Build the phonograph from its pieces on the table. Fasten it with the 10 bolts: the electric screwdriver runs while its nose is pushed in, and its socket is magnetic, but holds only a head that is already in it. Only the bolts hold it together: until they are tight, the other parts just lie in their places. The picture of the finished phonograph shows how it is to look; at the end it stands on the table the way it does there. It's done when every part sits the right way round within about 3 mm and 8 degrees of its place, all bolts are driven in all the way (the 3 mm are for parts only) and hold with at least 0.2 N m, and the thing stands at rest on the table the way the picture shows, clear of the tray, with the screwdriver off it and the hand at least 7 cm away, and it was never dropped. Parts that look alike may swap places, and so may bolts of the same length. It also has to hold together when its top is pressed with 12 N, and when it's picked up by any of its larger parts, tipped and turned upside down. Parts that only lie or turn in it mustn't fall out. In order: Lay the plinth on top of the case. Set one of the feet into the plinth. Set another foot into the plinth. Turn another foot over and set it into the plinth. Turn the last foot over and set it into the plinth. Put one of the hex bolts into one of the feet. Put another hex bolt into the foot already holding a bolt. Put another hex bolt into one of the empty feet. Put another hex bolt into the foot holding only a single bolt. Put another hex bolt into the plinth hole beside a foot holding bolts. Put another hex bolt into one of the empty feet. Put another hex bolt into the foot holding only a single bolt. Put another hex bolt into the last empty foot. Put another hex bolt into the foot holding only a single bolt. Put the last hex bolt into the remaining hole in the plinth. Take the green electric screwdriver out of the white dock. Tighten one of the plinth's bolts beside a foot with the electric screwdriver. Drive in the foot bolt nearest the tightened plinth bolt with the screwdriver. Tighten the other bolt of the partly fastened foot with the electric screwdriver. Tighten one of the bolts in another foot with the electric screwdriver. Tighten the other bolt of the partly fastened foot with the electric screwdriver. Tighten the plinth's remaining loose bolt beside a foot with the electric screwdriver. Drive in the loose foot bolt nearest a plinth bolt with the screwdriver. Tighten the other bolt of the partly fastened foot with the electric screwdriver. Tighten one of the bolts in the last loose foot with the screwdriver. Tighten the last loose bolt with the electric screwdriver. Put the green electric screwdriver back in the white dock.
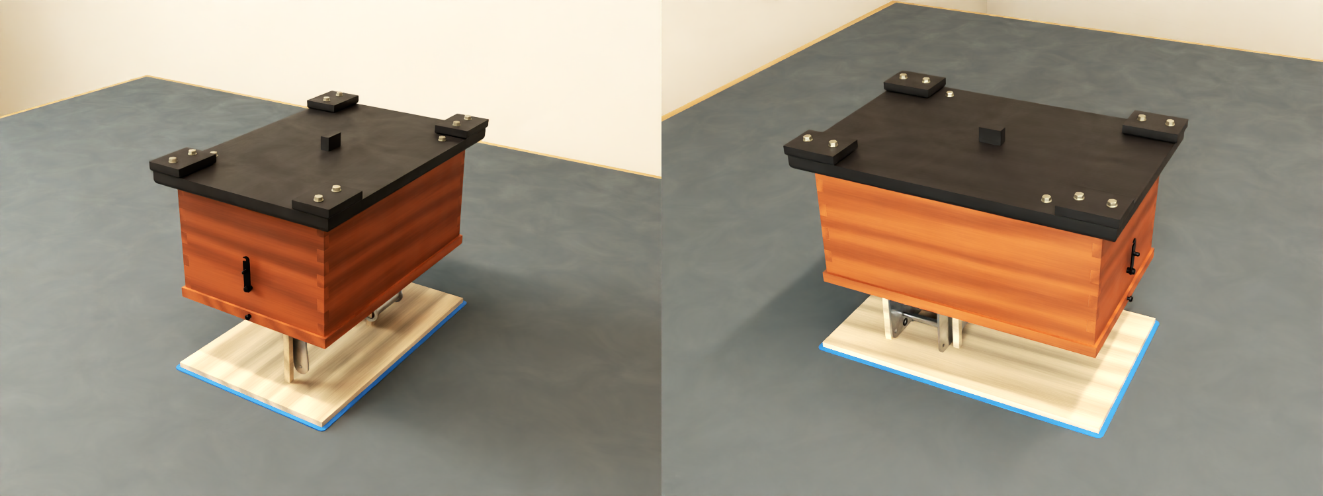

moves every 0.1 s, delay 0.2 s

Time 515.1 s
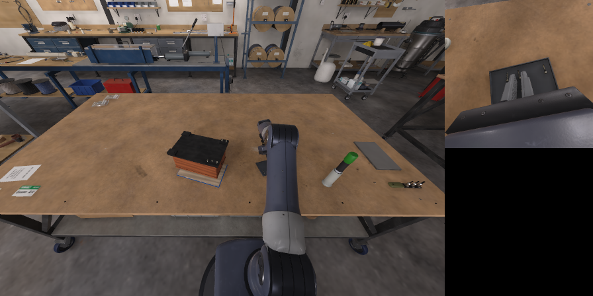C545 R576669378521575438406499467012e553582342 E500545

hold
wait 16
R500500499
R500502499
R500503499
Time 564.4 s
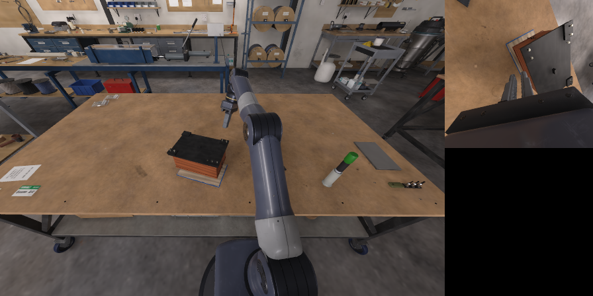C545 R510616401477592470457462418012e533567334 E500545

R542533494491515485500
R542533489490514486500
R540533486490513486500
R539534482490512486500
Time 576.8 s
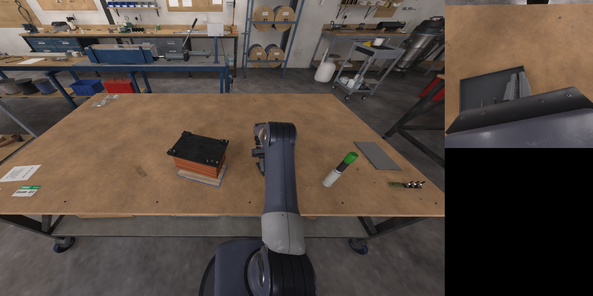C545 R562671373509575434405486471006e550580341 E500545

R494481507502500502500
R490474512503499504500
R486469516504498506500
R480464520505497508500
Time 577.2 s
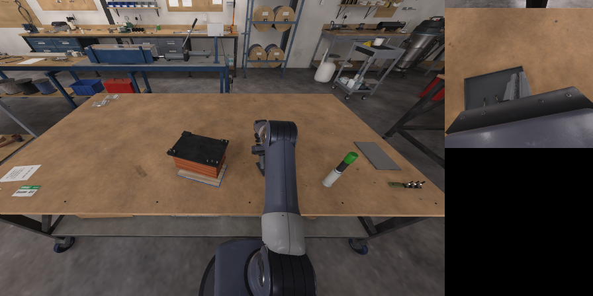C545 R561666375508576435405485471006e550577340 E500545

R475462522506497509500
R472460523508496510500
R470460523509494511500
R468462521510492512500
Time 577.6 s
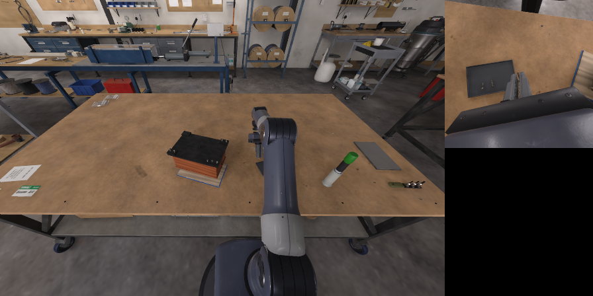C545 R553651383502581441409477466006e547573338 E500545

R466464520511491513500
R464464519512490514500
R463465518512489514500
R461466514512487514500
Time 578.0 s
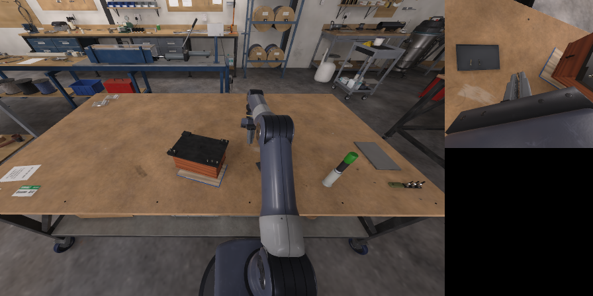C545 R539634393493588454418468452006e542569336 E500545

R461470510511486514500
R458469507510485515500
R454470503510483516500
R453474498509481517500
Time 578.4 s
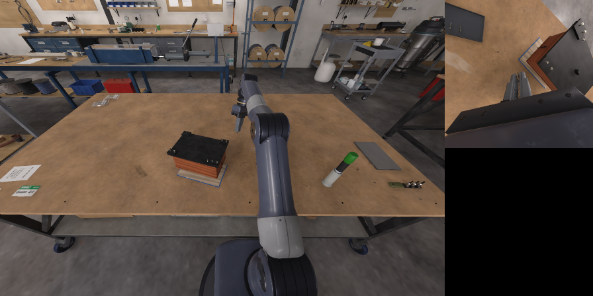C545 R521619400481593468438463431006e537567334 E500545

R451479495509479518500
R450486495510480518500
R447492497511481518500
R447499499512483518500
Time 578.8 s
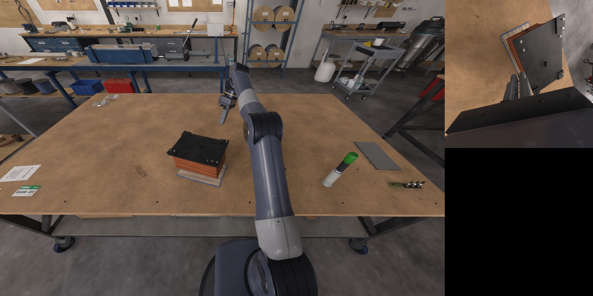C545 R500608400466590473471463412006e532565333 E500545

R448505502513485518500
R449510503513487518500
R453515503512490516500
R461519503510493513500
